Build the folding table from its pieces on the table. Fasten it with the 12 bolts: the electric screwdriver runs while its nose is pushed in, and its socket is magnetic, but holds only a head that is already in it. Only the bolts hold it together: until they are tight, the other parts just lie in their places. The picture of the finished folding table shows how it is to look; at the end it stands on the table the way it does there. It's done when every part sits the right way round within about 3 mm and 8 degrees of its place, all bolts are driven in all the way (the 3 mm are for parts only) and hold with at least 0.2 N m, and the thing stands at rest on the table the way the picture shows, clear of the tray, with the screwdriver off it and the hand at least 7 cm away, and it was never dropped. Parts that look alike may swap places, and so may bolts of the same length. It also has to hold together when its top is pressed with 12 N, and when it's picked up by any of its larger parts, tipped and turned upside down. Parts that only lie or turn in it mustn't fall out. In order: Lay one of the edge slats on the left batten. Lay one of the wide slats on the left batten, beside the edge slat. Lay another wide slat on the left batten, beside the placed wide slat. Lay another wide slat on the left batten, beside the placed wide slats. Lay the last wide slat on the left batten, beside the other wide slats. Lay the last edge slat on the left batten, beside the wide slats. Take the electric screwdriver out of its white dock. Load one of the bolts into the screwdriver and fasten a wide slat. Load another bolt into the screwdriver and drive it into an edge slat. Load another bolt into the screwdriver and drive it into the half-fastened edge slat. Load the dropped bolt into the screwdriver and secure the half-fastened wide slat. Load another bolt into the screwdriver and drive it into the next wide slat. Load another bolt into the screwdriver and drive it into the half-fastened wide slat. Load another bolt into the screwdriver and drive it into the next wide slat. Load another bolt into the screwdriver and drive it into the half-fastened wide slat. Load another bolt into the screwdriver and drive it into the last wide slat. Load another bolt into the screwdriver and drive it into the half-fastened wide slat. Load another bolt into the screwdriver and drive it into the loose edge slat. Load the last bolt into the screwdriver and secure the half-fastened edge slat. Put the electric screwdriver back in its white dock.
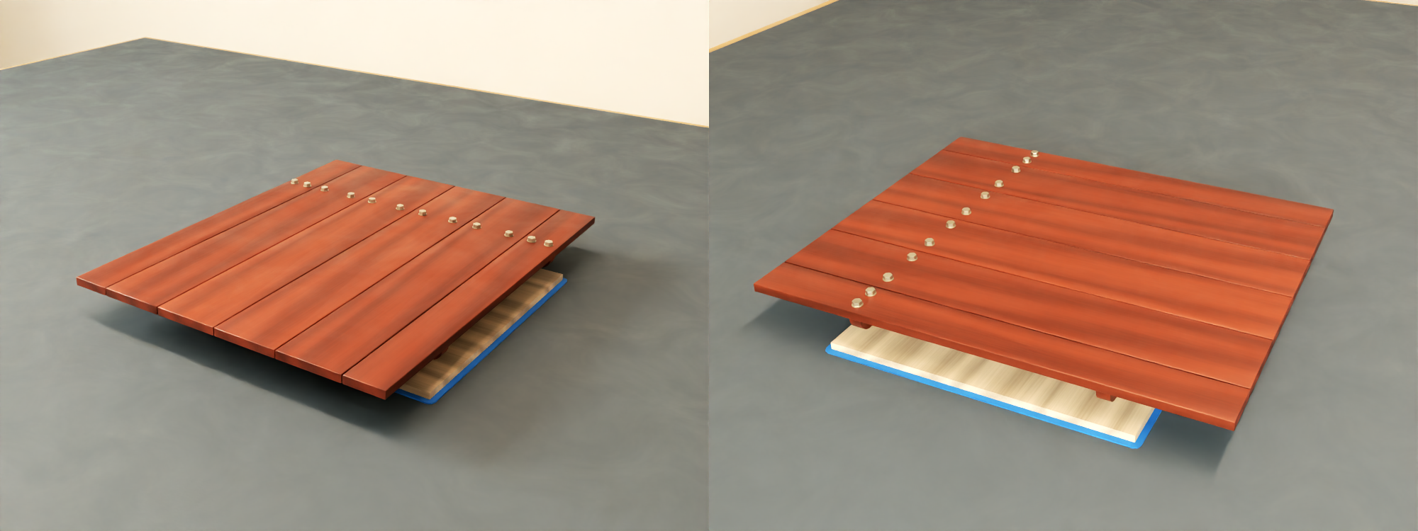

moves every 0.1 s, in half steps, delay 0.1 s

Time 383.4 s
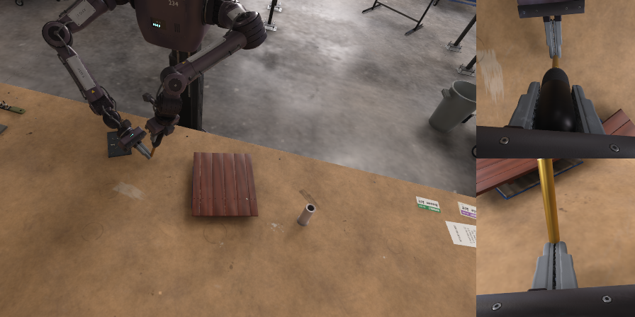C551 R444756449575546452446500416001e354668519 L454717442472595517571508570033e528617476

hold
hold
hold
hold
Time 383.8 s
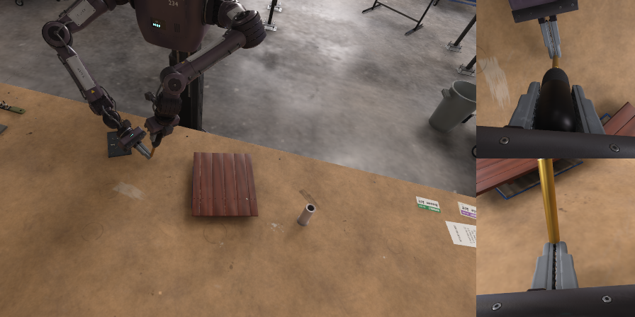C551 R444756449575546452446500416001e354668519 L454717442472595517574510567033e528617476

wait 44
R501498502498500501514
R501498502498500501507
hold
hold
